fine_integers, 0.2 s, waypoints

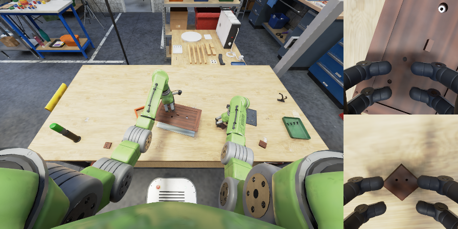R 512 -366 22, -1 0 -100, -9 -100 0, 38, tips 18 -27 130, 18 27 131, -18 27 131, -18 -27 131. L 581 7 145, 2 -22 -98, -100 -5 -1, 22, tips 18 19 131, 18 -19 131, -18 -19 131, -18 19 131. Base. Camera 104 -1 789, 54 1 -84, 1 -100 0
51234,-36589,2217,-31377,1356,84,3801,1842,-2696,13041,1842,2705,13063,-1842,2705,13064,-1842,-2704,13065,58090,684,14527,21619,-20553,2488,2185,1842,1899,13068,1842,-1886,13059,-1842,-1879,13079,-1842,1942,13076,0,0,0

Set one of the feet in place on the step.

51326,-36658,1416,-31379,1352,87,3774,1842,-2735,13023,1842,2694,13072,-1842,2694,13073,-1842,-2693,13074,58091,681,14523,21624,-20550,2479,2178,1842,1893,13068,1842,-1912,13071,-1842,-1868,13086,-1842,1932,13084,10,11,4
